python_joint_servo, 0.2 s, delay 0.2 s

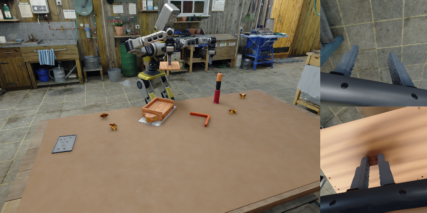R joints 118 58 -94 96 -72 108 -2, 424 -298 1068, 0 0 -100, 68 -73 0, 17. L joints 113 84 -104 116 -84 98 -106, 349 386 942, 0 0 -100, -68 74 0, 55. Torso joints 343. Base. Camera 1365 -1354 1407, -63 64 -44, 71 70 0
right.servo_j([2.062, 1.004, -1.634, 1.674, -1.263, 1.889, -0.036])
right.gripper.move(0.017)
left.servo_j([1.977, 1.474, -1.812, 2.018, -1.461, 1.703, -1.850])
left.gripper.move(0.055)
torso.move(0.343)
base.move(0.000, 0.000, 0.000)

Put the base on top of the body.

right.servo_j([2.083, 1.108, -1.625, 1.739, -1.269, 1.923, -0.004])
right.gripper.move(0.000)
left.servo_j([1.946, 1.354, -1.808, 1.964, -1.446, 1.661, -1.858])
base.move(0.095, -0.010, -0.208)
